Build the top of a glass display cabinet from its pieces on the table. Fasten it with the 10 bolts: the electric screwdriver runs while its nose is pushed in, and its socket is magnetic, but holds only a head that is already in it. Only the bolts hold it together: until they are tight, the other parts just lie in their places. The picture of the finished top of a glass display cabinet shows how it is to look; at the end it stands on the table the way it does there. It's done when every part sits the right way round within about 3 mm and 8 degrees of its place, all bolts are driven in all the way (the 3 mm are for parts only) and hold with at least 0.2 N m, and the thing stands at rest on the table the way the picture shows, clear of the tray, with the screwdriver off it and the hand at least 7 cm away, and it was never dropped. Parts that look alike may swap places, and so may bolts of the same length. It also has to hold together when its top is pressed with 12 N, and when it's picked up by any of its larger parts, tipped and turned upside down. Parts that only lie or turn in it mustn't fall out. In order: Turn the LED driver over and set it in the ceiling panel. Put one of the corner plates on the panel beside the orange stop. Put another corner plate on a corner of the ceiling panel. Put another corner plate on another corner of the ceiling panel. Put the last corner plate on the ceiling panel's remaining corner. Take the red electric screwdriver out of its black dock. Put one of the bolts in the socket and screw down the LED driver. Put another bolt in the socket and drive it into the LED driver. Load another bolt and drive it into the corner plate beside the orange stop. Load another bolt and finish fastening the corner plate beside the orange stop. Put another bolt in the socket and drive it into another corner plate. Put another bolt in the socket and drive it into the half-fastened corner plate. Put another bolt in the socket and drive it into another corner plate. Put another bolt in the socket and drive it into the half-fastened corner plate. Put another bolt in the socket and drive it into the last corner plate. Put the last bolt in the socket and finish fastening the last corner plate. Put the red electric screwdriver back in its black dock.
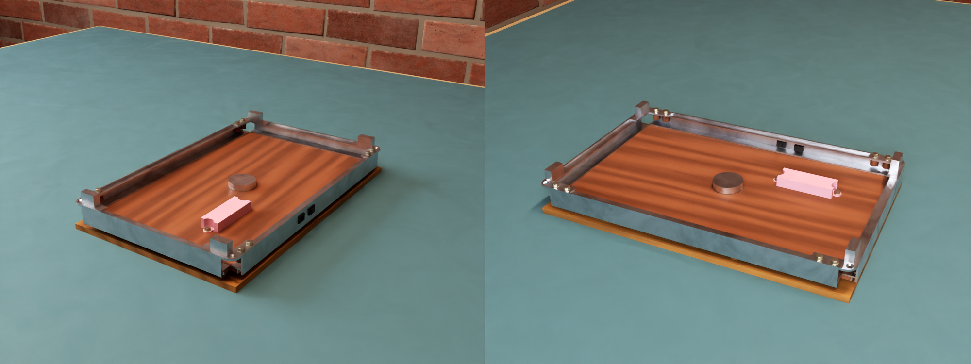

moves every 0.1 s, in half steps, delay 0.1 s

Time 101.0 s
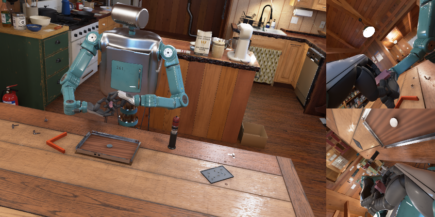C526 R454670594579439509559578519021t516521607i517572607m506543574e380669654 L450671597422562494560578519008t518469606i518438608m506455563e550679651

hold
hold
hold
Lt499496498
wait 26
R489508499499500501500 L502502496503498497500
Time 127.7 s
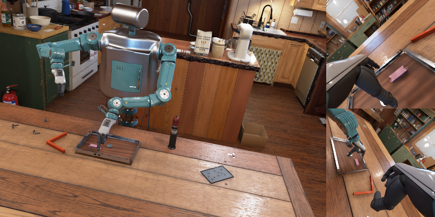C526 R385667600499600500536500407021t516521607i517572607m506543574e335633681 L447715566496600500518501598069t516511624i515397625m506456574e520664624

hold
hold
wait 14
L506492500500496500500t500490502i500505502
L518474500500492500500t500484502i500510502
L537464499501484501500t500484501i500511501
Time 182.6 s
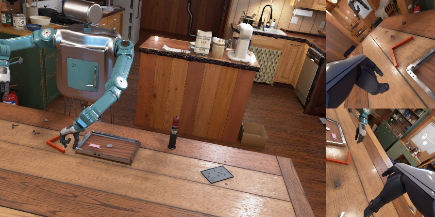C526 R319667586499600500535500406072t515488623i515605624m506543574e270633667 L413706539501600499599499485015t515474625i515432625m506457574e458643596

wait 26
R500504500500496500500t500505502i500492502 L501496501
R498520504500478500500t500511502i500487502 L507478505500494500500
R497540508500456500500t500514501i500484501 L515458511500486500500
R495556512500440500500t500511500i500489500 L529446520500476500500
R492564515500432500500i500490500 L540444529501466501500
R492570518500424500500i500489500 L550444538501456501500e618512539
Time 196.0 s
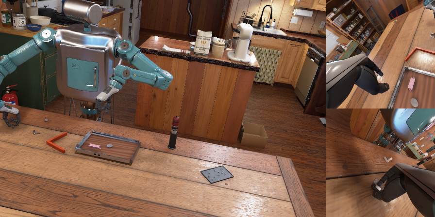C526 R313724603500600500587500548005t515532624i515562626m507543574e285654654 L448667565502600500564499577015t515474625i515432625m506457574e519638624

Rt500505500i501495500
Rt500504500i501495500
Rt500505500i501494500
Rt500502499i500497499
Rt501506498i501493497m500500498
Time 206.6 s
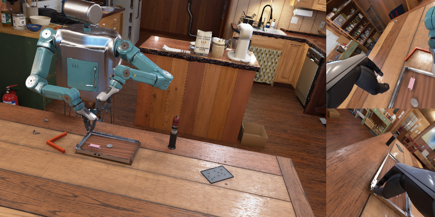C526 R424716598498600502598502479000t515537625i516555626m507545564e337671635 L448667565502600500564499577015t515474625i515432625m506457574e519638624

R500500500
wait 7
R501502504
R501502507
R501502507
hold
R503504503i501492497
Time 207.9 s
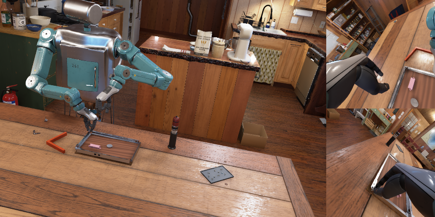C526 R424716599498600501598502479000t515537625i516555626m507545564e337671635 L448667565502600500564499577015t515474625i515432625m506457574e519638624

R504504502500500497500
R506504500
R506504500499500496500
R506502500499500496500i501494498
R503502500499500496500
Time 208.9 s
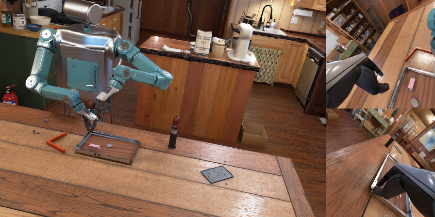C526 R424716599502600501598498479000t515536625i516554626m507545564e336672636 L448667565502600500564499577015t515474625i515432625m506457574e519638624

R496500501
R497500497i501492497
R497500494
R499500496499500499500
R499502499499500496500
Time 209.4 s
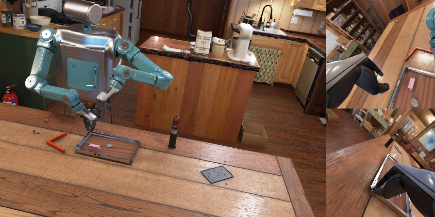C526 R424716599502600501598498479000t515537625i516555626m507545564e336672636 L448667565502600500564499577015t515474625i515432625m506457574e519638624

R499500501499500496500
R499500501499500496500
hold
hold
hold
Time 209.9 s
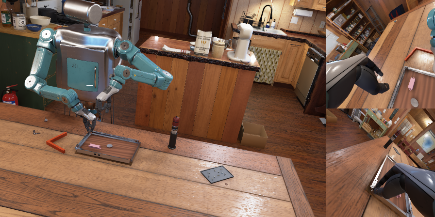C526 R424716599506600500598494479000t515537625i516555626m507545564e335672637 L448667565502600500564499577015t515474625i515432625m506457574e519638624

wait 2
Rt501506498i501494498
Rt500502499i500498499
Rt500499500i500501500
Rt500499500i500501500
Rt500498500i500502500
Rt500497500i499502500
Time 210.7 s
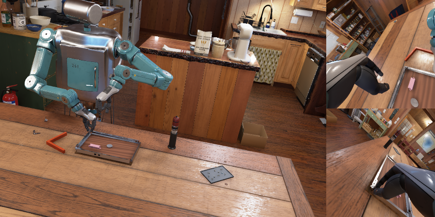C526 R424716599506600500598495479000t515536625i516557626m507545564e335672637 L448667565502600500564499577015t515474625i515432625m506457574e519638624

Rt500495500i499506500m500500502
Rt500491500i499510500m500498504
Rm500498505
Rm500499504
Rt500499500m500499503
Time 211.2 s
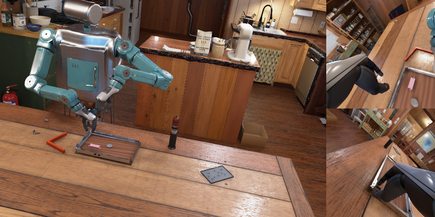C526 R424716599506600500598495479013t515527625i515567626m507543569e335672637 L448667565502600500564499577015t515474625i515432625m506457574e519638624

Rm500500502
Rm500500502
Rm500500502
hold
Rm499501502
hold
hold
Rm500501501
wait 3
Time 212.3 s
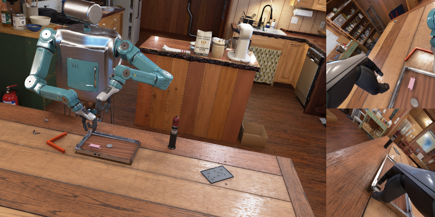C526 R424716599506600500598495479014t515526625i515568626m506544574e335672637 L448667565502600500564499577015t515474625i515432625m506457574e519638624

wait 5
R500496500
R500482494
R498472483500500503500
R496468469
R492472459500500503500
R491476451498500504500
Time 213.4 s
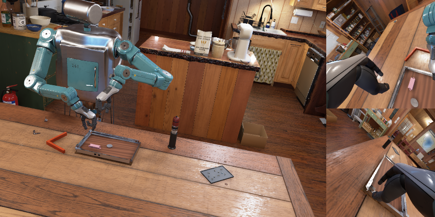C526 R423712595504600500598496479014t515526625i515568626m506544574e335670634 L448667565502600500564499577015t515474625i515432625m506457574e519638624

R490482450498500504500
R490484450498500504500
R491486451498500504500
R492488459
R493490468500500503500
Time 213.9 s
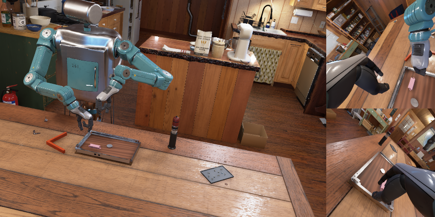C526 R420706581500600499598499479014t515526625i515568626m506544574e339662627 L448667565502600500564499577015t515474625i515432625m506457574e519638624

R497494484
hold
hold
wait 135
R499498501t500504500i500496500
R491486505t501505499i501495499
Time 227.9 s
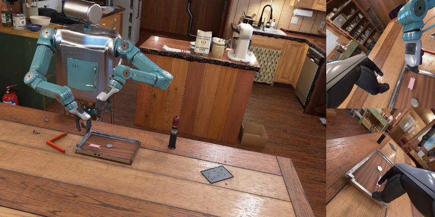C526 R420705578499600499598500479014t515526625i515568626m506544574e340661626 L448667565502600500564499577015t515474625i515432625m506457574e519638624

R478472512500496503500t501508498i501491498m500500497
R459474523500492503500t501507498i501492498
R440486535500490506500t500505499m500500497
R424502544501488507500m500500497
R414512548501488507500t499495501i499505501m500500502
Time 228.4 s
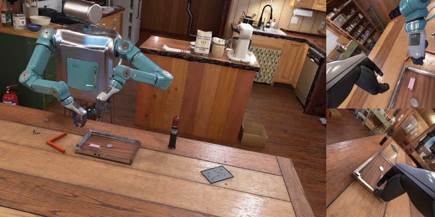C526 R409701584497600498599503485000t516536623i516558624m506544571e327662628 L448667565501600500564499577015t515474625i515432625m506457574e519638624

R410516552502486509500m500500502
R409514555502486509500
R411514554502486509500t500498501m500500502
R409516555501486510500
R408516556501486510500
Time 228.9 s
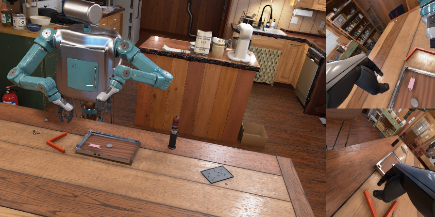C526 R388704596490599498599510496008t515530624i516563625m506544573e310663636 L448667565501600500564499577015t515474625i515432625m506457574e519638624

R408514556502486509500
R408514553502486509500
R411514551502486509500
R424516544502488509500
R439522537501490507500
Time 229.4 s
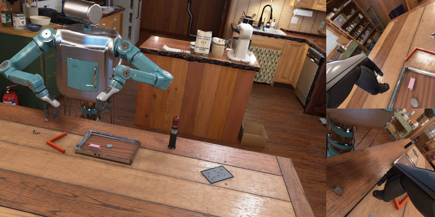C526 R361708612482598496598518509008t515530625i515563625m506544574e289658653 L448667565501600500564499577015t515474625i515432625m506457574e519638624

R458530525501492504500
R475534514
R488524505501498501500
hold
hold
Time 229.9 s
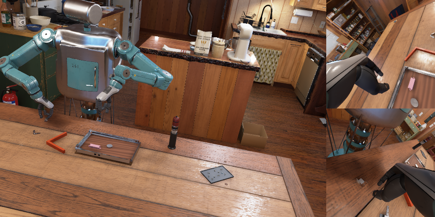C526 R353714617480598496597521514008t515530625i515563625m506544574e285657658 L448667565502600500564499577015t515474625i515432625m506457574e519638624

hold
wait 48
R500500503t500502500i500499501
R499502511500504500500t500504499i500499500
R498504518500506500500t501508498i501495498m500500497
R495506524500506500500t500501500i500499500m500500501
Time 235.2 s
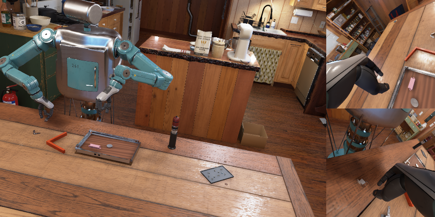C526 R353715618479598497597521513005t515533624i516562625m506544574e285657658 L448667564502600500564499577015t515474625i515432625m506457574e519638624

R496508525500506500500m500500501
R497508524i499501501
R495510521500504500500t500499500i500498500
R495512515500504500500t500503499i500496499m500500499
R495516510t501507498i501494498m500500497
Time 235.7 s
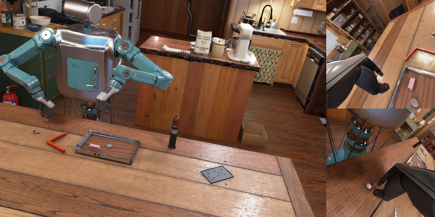C526 R352717624479598497597521508004t515533624i516560625m506544574e283657664 L448667565502600500564499577015t515474625i515432625m506457574e519638624

R496518504500502500500t500500501i500500501m499500500
R494518503t500498501i500502501m500500501
R490510501500500492500
R489502499502500482500
R487498498502500479500
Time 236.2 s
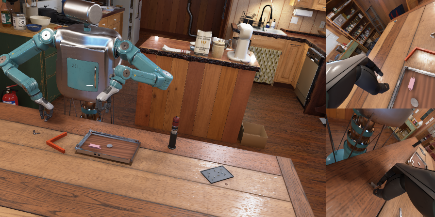C526 R350720625483599498598517508002t515534624i516559625m506544574e282657666 L448667565502600500564499577015t515474625i515432625m506457574e519638624

R486500496501500477500
R485500498501500475500
R483500499501500472500
R482502500502500469500
R482502500502500469500
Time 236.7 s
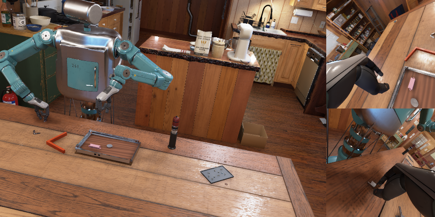C526 R347720625509600500599491508002t515534624i516560625m506544574e277653673 L448667565501600500564499577015t515474625i515432625m506457574e519638624

R483504499501500472500
R486506499503500473500
R486508499503500473500
R487508498500500476500
R489506499499500484500e503504500
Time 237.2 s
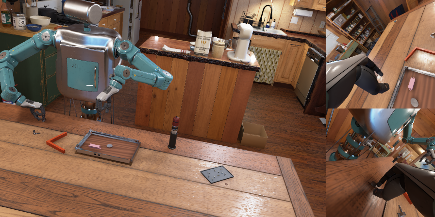C526 R344721625532595502595468507002t515534624i516560625m506544574e278654676 L448667565502600500564499577015t515474625i515432625m506457574e519638624

R489506499
R490506498501500499500
R492506500
R489504499
R487502501500500503500
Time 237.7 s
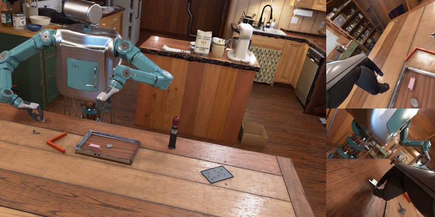C526 R341723625537593502593463507002t515534624i516560625m506544574e278655676 L448667565502600500564499577015t515474625i515432625m506457574e519638624

R486502499500500506500
R487502498500500506500
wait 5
Rt500499500
hold
hold
Rt499499500
hold
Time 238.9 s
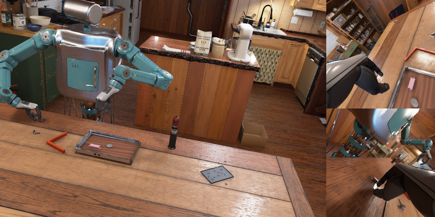C526 R338723624534594502594466507002t515534624i516560625m506544574e278654676 L448667565502600500564499577015t515474625i515432625m506457574e519638624

hold
hold
hold
hold
Rt500499501
hold
hold
R500502500
hold
Rt500498500
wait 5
R504490499498500504500t500492500i499506500
R510472499498500513500t500489500i499507500
R519462497499500523500t500493500
R527468497500498533500t500499500
R536482495498498537500
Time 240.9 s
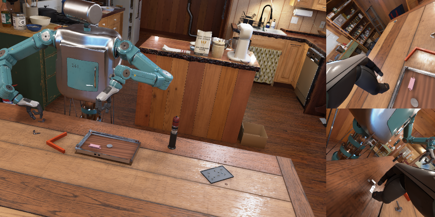C526 R340719624525597501597475508014t515525624i515566625m506544574e276650676 L448667565502600500564499577015t515474625i515432625m506457574e519638624

R539496492497500535500
R530502492497502527500t500501500
R514500495
hold
hold
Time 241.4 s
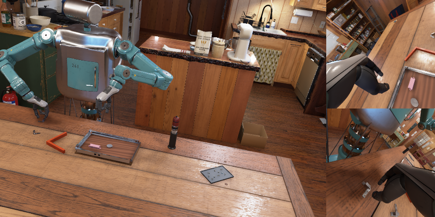C526 R347717622499600499600501508013t515527624i515566626m506544574e277651669 L448667565502600500564499577015t515474625i515432625m506457574e519638624

hold
hold
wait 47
R500504503500502500500
R500506508500504500500
R499506511500504500500
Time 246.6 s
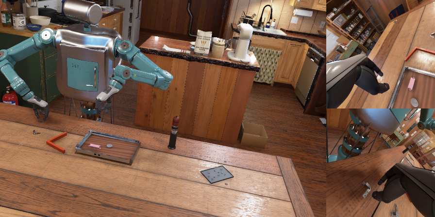C526 R347717623500600499600500507013t515527624i515566626m506544574e277651670 L448667565502600500564499577015t515474625i515432625m506457574e519638624

R500506508500504500500
R500506508500504500500
R501508510500504500500
R501508510500504500500
R500508508500504500500
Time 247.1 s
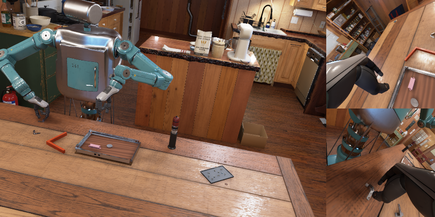C526 R347719626500600499600500503013t515527624i515566626m506544574e277651673 L448667565502600500564499577015t515474625i515432625m506457574e519638624

R500508508
R501508507500502500500
R501508507500504500500
R500508506
R501508504
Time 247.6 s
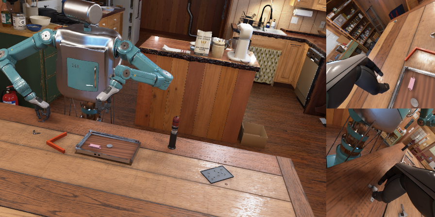C526 R347721628500600499600500500013t515527624i515566626m506544574e276651674 L448667565502600500564499577015t515474625i515432625m506457574e519638624

R500508503
R500508503500502500500
R501508501
R501508501
R500508500
